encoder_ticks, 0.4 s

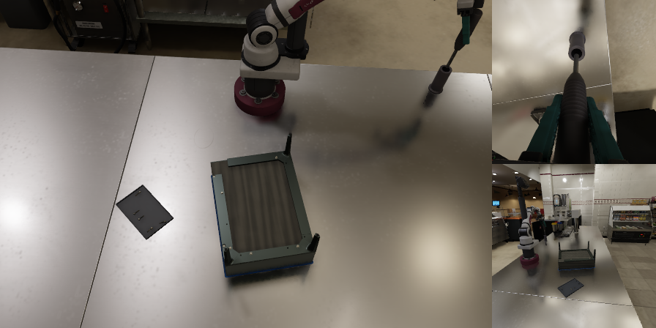R joints -102 50 46 -35 76 15, -81 608 234, 14 37 -92, -94 35 0, 32. Camera 981 36 1108, -54 -5 -84, -8 100 0
882,2618,2577,1648,2913,2220,32

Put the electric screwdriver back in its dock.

883,2641,2669,1679,2776,2296,0
